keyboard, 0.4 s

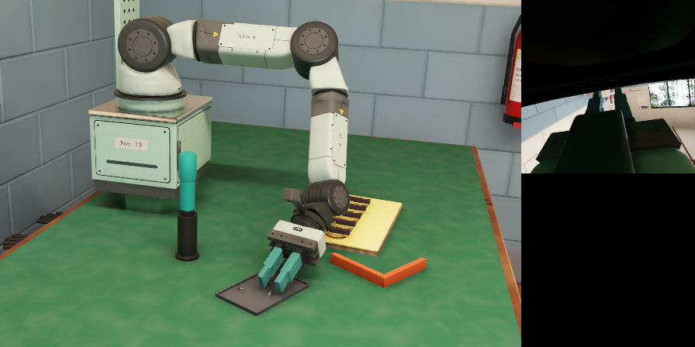R 41 526 1025, -47 41 -78, 86 0 -51, 23. Camera 552, 1 31 95, 100 -4 0

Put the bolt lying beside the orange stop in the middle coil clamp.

> f4 q1
